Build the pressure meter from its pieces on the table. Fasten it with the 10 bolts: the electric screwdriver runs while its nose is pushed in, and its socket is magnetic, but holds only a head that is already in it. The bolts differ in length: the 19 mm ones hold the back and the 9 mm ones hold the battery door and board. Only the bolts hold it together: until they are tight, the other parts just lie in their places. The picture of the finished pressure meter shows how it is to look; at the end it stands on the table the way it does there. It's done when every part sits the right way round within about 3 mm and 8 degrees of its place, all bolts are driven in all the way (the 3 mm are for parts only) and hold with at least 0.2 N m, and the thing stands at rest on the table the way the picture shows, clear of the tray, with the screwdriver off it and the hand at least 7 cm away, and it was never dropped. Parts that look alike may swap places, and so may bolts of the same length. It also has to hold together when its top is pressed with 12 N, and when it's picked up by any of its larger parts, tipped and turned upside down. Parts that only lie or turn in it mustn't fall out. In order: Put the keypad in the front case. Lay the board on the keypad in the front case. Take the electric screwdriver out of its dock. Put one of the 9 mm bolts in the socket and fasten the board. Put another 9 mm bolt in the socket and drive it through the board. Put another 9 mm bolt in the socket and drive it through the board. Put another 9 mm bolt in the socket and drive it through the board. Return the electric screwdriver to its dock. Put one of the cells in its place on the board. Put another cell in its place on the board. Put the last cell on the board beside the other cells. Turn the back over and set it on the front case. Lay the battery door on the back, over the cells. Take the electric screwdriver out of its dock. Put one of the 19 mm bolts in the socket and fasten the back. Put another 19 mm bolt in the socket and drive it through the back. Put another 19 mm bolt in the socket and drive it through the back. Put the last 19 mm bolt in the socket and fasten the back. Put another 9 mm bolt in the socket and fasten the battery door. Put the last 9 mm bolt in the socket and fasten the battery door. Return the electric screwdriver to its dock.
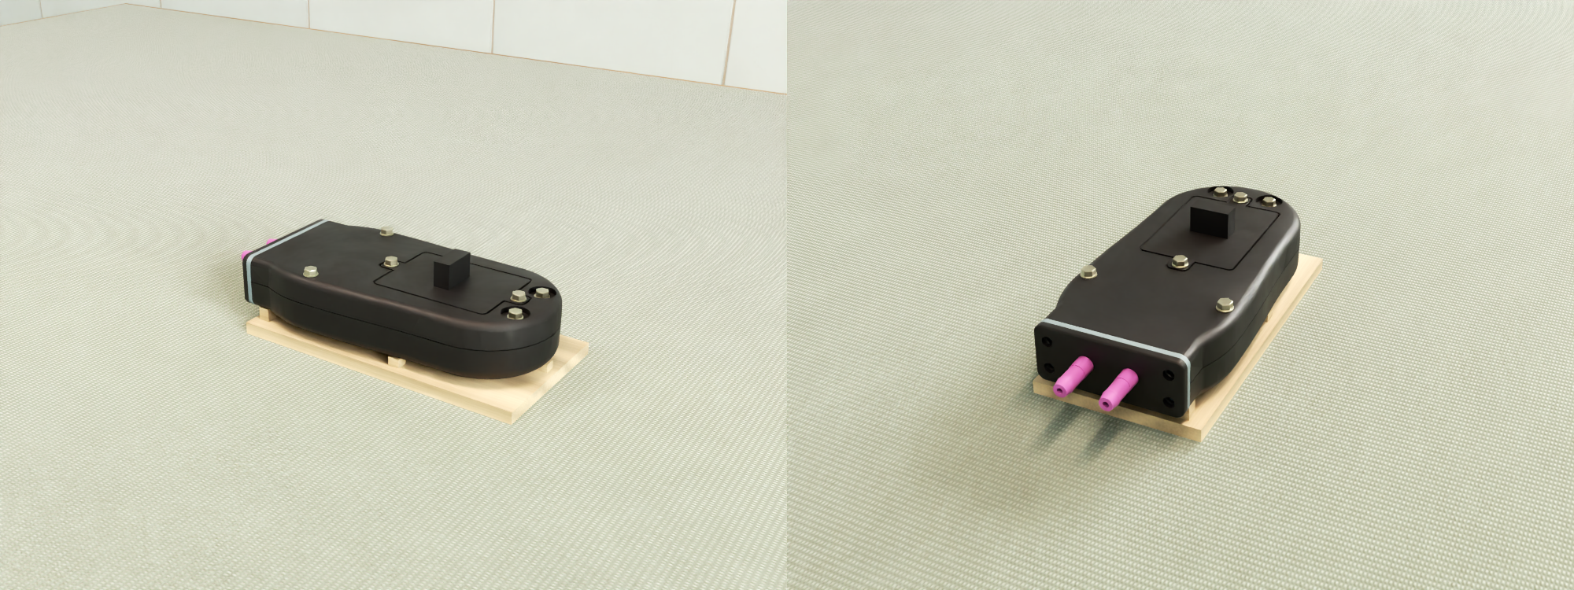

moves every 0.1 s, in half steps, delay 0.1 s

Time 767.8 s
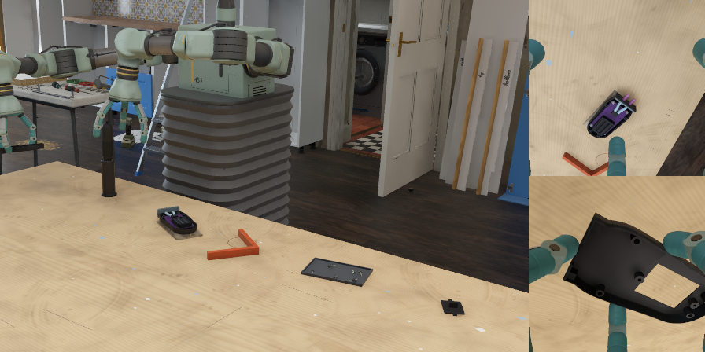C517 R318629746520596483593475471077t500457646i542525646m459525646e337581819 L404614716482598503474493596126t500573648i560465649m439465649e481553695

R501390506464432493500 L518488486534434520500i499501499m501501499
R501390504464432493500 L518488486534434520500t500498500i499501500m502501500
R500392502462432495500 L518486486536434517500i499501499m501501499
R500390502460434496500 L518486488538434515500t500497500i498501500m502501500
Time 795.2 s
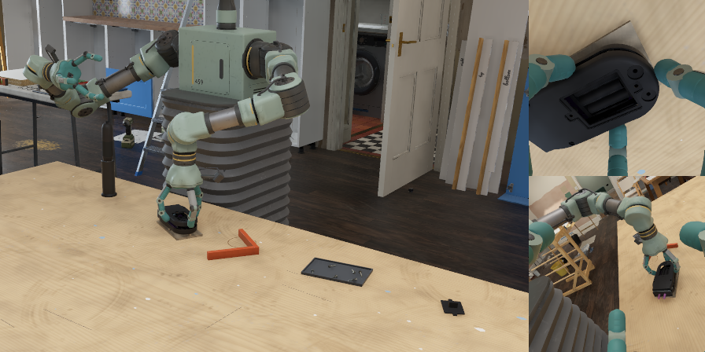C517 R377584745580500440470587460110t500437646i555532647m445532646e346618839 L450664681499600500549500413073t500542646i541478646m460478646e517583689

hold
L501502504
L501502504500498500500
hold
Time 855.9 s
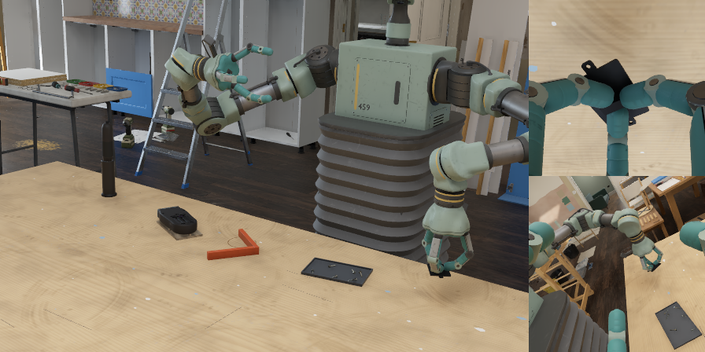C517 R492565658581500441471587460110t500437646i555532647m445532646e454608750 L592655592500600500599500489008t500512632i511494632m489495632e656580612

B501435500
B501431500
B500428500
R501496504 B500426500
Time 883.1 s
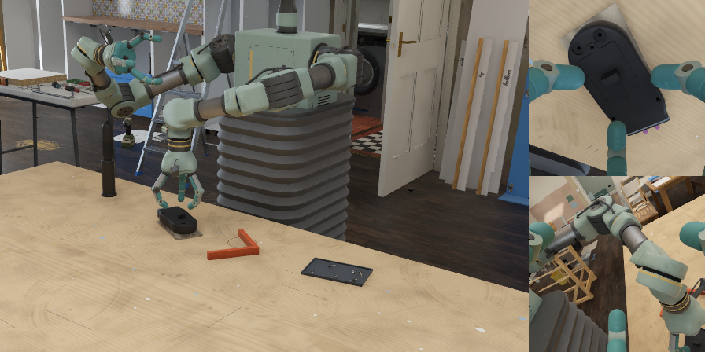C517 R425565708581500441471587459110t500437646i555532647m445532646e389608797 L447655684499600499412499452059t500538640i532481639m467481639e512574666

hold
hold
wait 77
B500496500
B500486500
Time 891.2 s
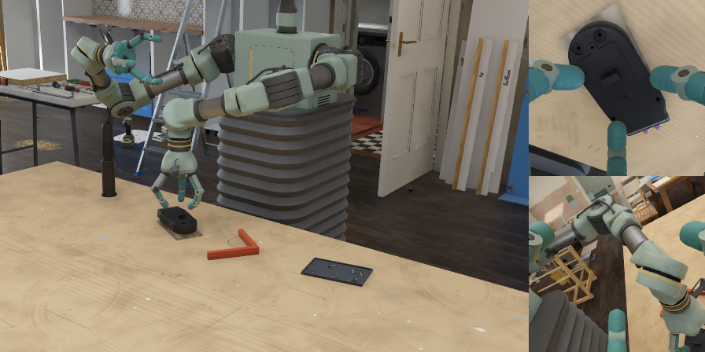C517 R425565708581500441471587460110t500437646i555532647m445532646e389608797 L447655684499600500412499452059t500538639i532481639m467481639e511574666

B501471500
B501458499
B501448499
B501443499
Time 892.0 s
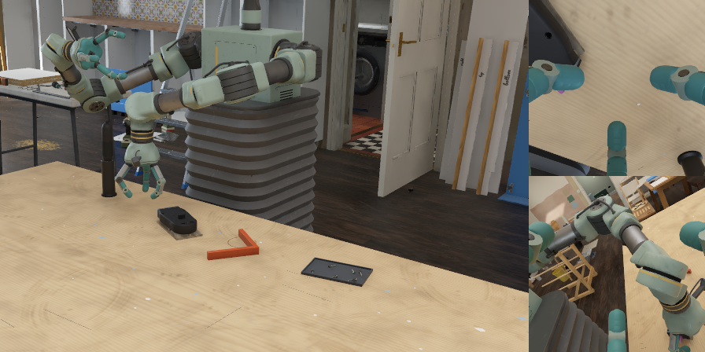C517 R394565729581499441471587459110t500437646i555532647m445532646e360608818 L416655706499600499412499452059t500538639i532481639m467481639e482574686

hold
hold
L508496498
hold
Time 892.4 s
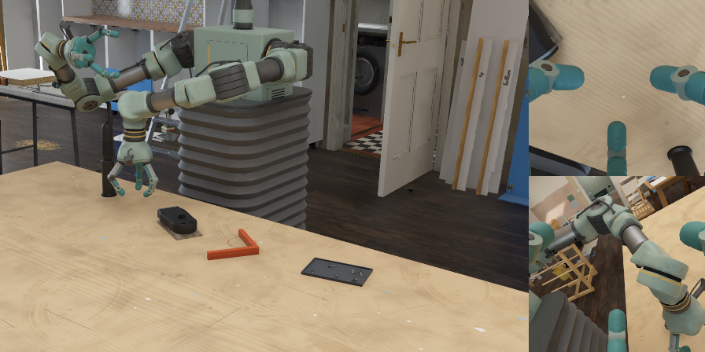C517 R393565730581500441471587460110t500437646i555532647m445532646e357607819 L415655707499600500412499452059t500538639i532481639m467481639e480574688

hold
hold
hold
hold
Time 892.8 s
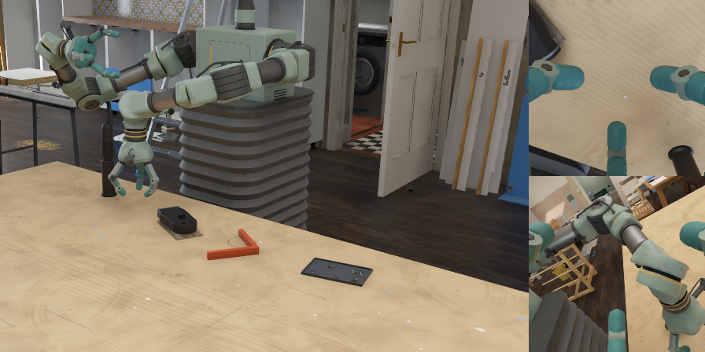C517 R392565731581500441471587460110t500437646i555532647m445532646e357608820 L414655707499600500412499452059t500538639i532481639m467481639e479574688

hold
hold
hold
hold
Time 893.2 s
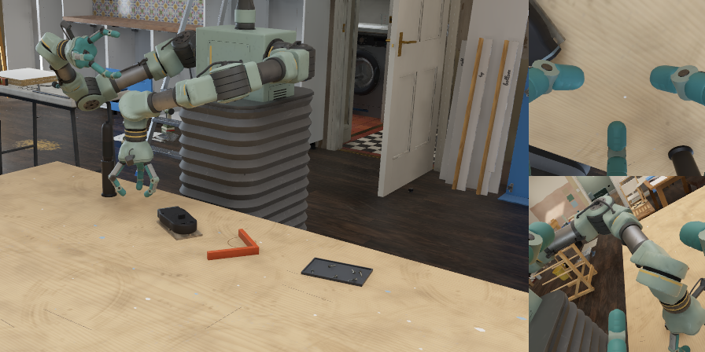C517 R393565730581500441471587460110t500437646i555532647m445532646e357608820 L415655707499600500412499452059t500538639i532481639m467481639e480574688

hold
hold
hold
hold
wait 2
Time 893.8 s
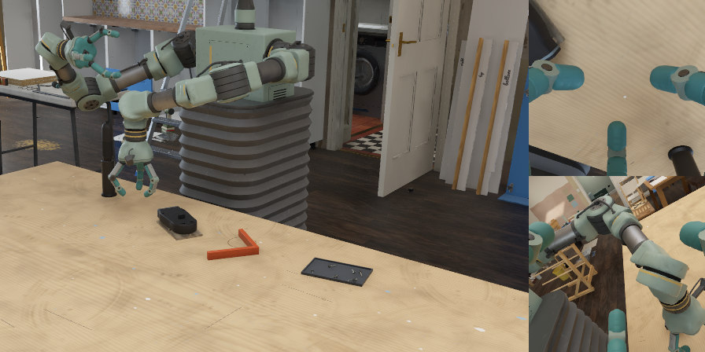C517 R392565730581500441471587460110t500437646i555532647m445532646e357608820 L414655707499600500412499452059t500538639i532481639m467481639e479574688

hold
Rt500499500
R498504509506500497500
R488512521514498489500t500499500i501501500m499500500
R469526541529496480500t500499500m499501500
R455540560541494472500
R441550575554492465500t500498500i502501500m498501500
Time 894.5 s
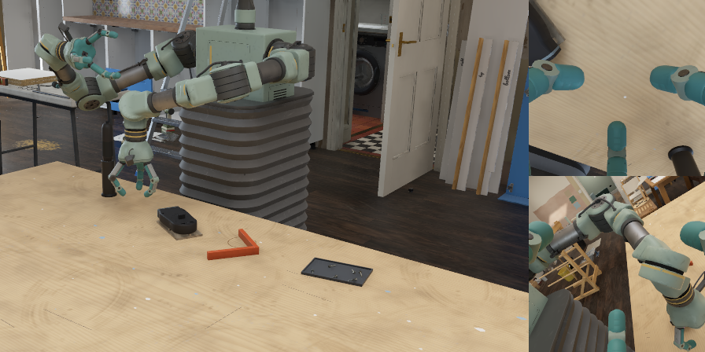C517 R390567734581500442476591467112t500436646i555532647m445532646e357608825 L414655707499600500412499452059t500538639i532481639m467481639e479574688

R433558586561490459500t500499500i501500500m499500500
R430560591567490456500t500497500i503501500m497501500
R427562596569488456500t500499500i501500500m499501500
R427562596571490456500t500497500i503502500m497502500
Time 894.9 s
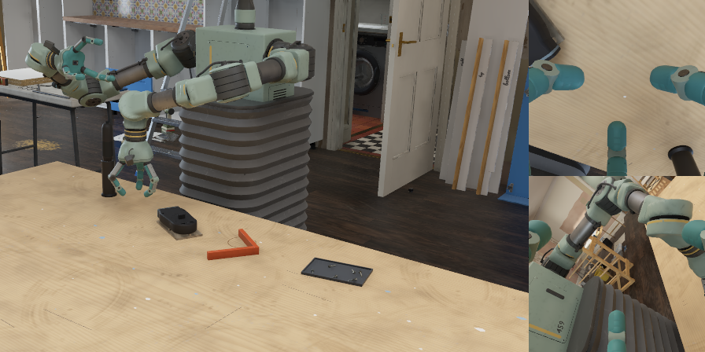C517 R379577747584500446498600497116t500434646i557533647m443533647e356606838 L414655707499600500412499452059t500538639i532481639m467481639e479574688

R427560598573488457500t500499500i501501500m499501500
R434570590573490457500t500496500i503502500m497502500
R440580579575488459500t500499500i501501500m499500500
R458600557575490459500t500497500i503502500m497502500
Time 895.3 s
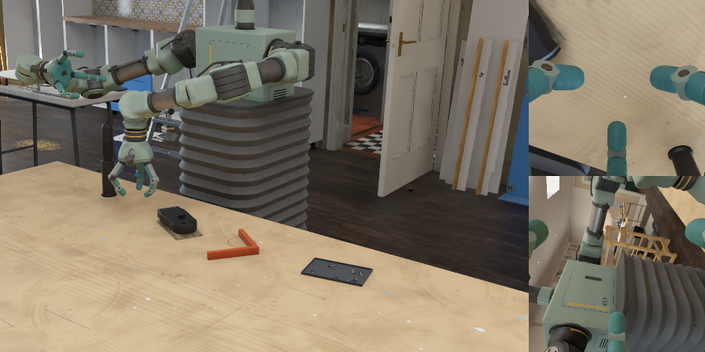C517 R367589763587500451522589539122t500431647i560534647m440535647e356602848 L414655707499600500412499452059t500538639i532481639m467481639e480574688

R476616531576488461500t500499500i501501500m499500500
R490628512576488463500t500497500i503501500m497502500
R496634503576488463500t500499500i501500500m499501500
R500636500577490465500t500498500i502501500m498501500
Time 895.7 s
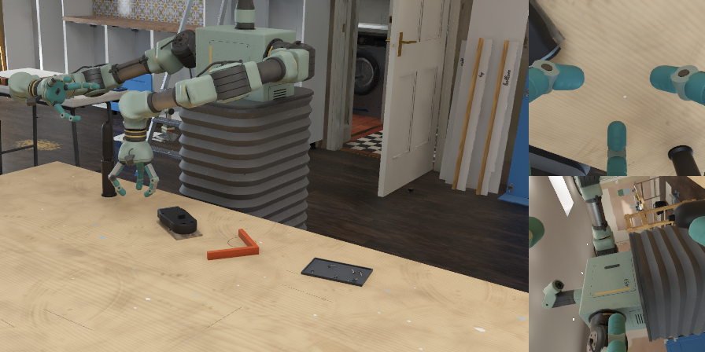C517 R363605767590500456534565568127t500428647i562536647m438536647e356604846 L414655707499600500412499452059t500538639i532481639m467481639e480574688

R502638500577490467500
R506632501571490470500
R506622499566490473500
R506600499555492479500
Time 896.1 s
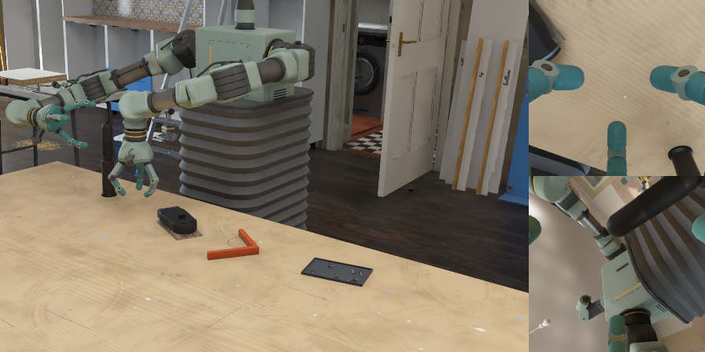C517 R363628767592499461538522590130t500427646i563536647m437536647e358610838 L414655707499600500412499452059t500538639i532481639m467481639e480574688

R506578501544494483500
R506550501529496490500
hold
hold
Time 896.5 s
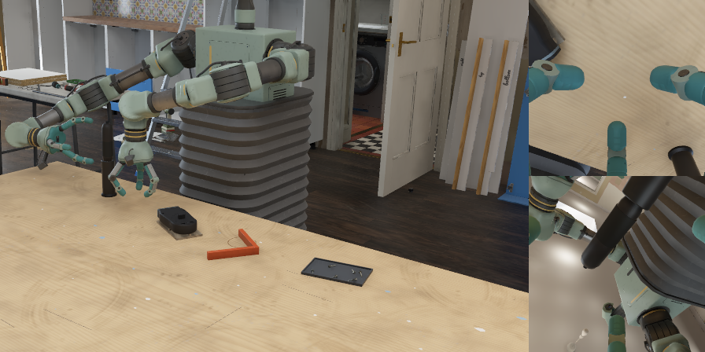C517 R363639767593499463537501593130t500427646i563536647m437536647e358612831 L414655707499600500412499452059t500538639i532481639m467481639e480574688

hold
hold
hold
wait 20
R520490498
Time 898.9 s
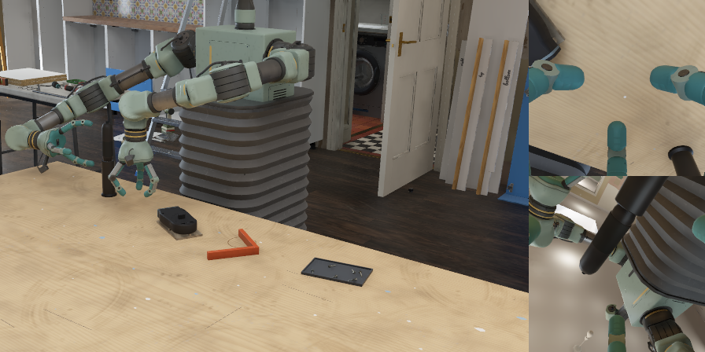C517 R363639767593500464536500593130t500427646i563536647m437536647e358612831 L414655707499600500412499452059t500538639i532481639m467481639e480574688

R537484491
R562474482
R579468474t500501500i499500500m501500500
R592470468
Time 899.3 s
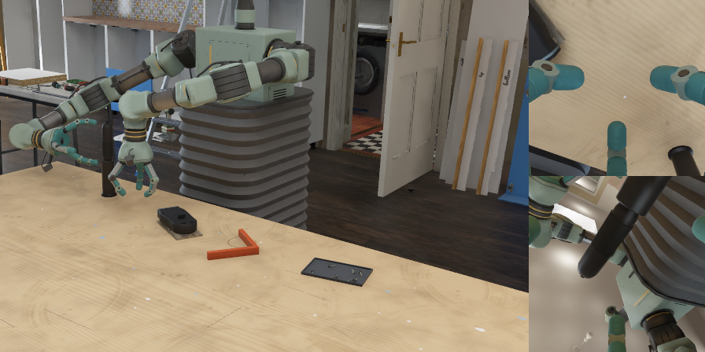C517 R370637764593500464536501593130t500427646i563536647m437536647e360614836 L414655707499600500412499452059t500538639i532481639m467481639e480574688

R593476465t500502500i499499500m501499500
R595484463t500505501i496497501m504497501
R592490461t500508501i491495502m509494502
R591492464t500513501i485491502m516491502
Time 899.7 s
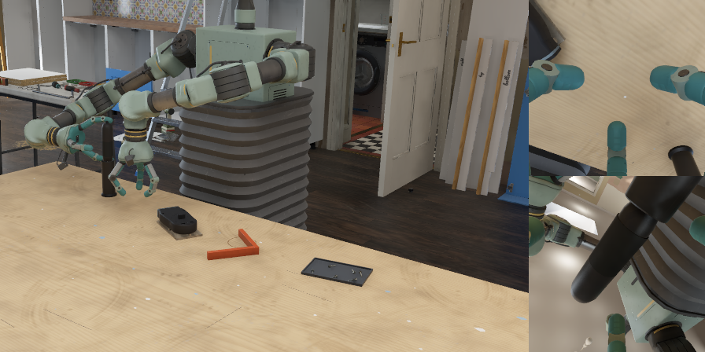C517 R383634759593500464536501593119t500432647i559534648m441534648e362618840 L414655707499600500412499452059t500538639i532481639m467481639e480574688

R584494469t500510501
R571494476t500494499i506504498m493504498
R557496481t500491499i510506498m489506498
R546498485m490506498
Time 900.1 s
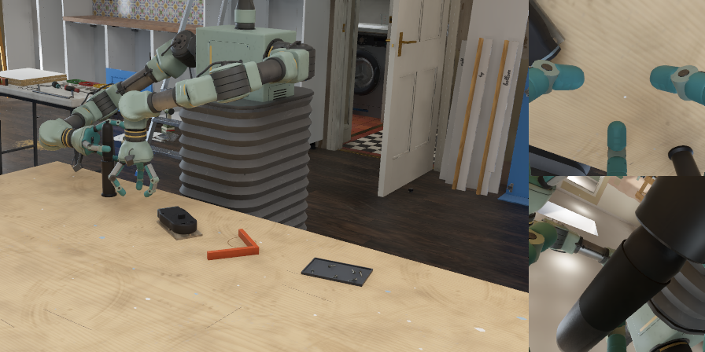C517 R395634754593500464536501593114t500433647i556532648m444532648e365622841 L414655707499600500412499452059t500538639i532481639m467481639e479574688

R540500488i503502499m497502499
R537500489
R535498491
R525498493
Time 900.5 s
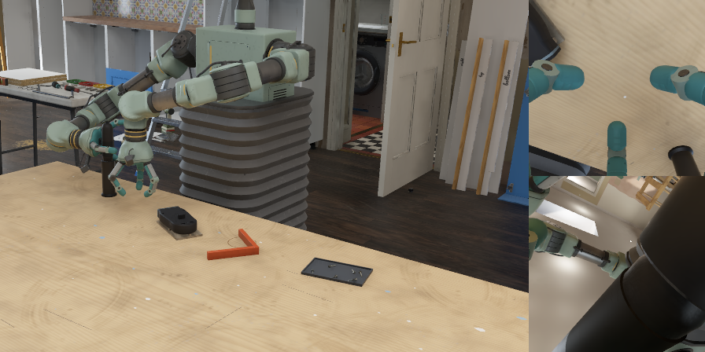C517 R400634752593500464536500593120t500432647i559534647m441534647e366624841 L414655707499600500412499452059t500538639i532481639m467481639e479574688

hold
hold
hold
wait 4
Rt500510504i496498502m504498502
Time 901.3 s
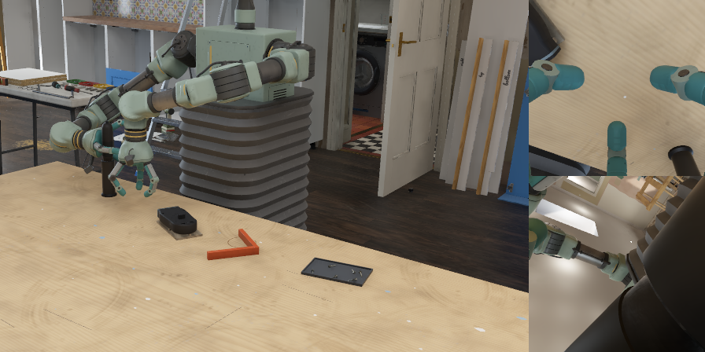C517 R402634752593500463537501593120t500432647i559534647m441534647e367624841 L414655707499600500412499452059t500538639i532481639m467481639e479574688

Rt500537508i485493507m515491507
Rt500562503i470486509m529483509
Rt500576488i464483507m534480507
Rt500565475i470486503m527483503
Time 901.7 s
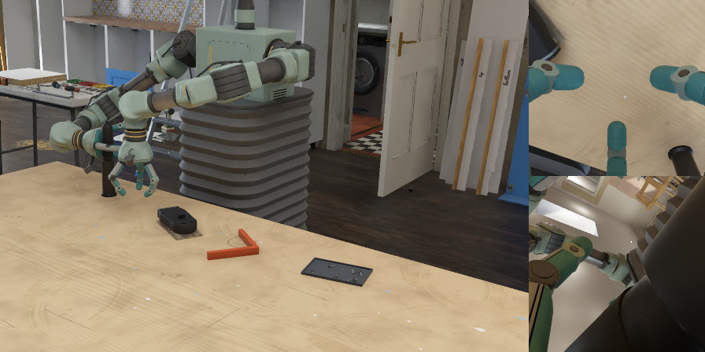C517 R402634752593500463537501593043t500493652i535523656m464520656e367624841 L414655707499600500412499452059t500538639i532481639m467481639e479574688

Rt500540478i479490499
Ri487493498m507495499
Rt500512491i492495499m503497500
Rt500514489i493494499m504496500
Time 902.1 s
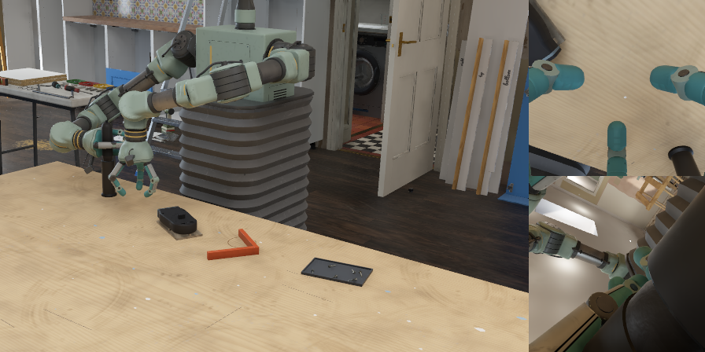C517 R402634752593500464536501593031t500522639i516516656m478514657e367624840 L414655707499600500412499452059t500538639i532481639m467481639e479574688

Ri495494499m505495499
R500490502m510491498
R502474502t500520484i496493499m512489497
R502450500t500520483i496492498m510490497
